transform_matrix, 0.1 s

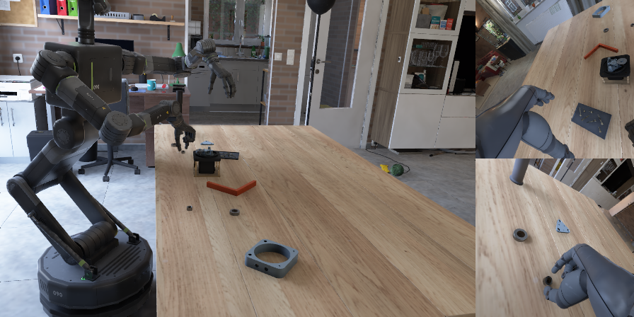R 360 190 29, 0 0 -100, 26 97 0, 15, tips 15 26 124, 15 68 126, 6 44 74, -10 40 66, -21 39 59. L 489 285 275, 0 -1 -100, -94 34 0, 96, tips 15 12 123, 21 -106 124, 4 -106 125, -13 -107 122, -28 -104 102. Base. Camera 1132 -1343 536, -30 90 -31, 94 33 5
right matrix: -0.966 0.258 0.001 0.360 0.258 0.966 0.002 0.190 0.000 0.003 -1.000 0.029; gripper: 0.015; thumb: 0.015 0.026 0.124; index: 0.015 0.068 0.126; middle: 0.006 0.044 0.074; ring: -0.010 0.040 0.066; little: -0.021 0.039 0.059
left matrix: -0.343 -0.939 -0.002 0.489 -0.939 0.343 -0.008 0.285 0.008 -0.001 -1.000 0.275; gripper: 0.096; thumb: 0.015 0.012 0.123; index: 0.021 -0.106 0.124; middle: 0.004 -0.106 0.125; ring: -0.013 -0.107 0.122; little: -0.028 -0.104 0.102
base: 0.000 0.000 0.000

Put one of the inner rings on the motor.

right matrix: -0.966 0.257 0.001 0.359 0.257 0.966 0.003 0.191 -0.001 0.003 -1.000 0.023; thumb: 0.015 0.026 0.125
left matrix: -0.343 -0.939 -0.003 0.489 -0.939 0.343 -0.008 0.285 0.008 0.000 -1.000 0.275
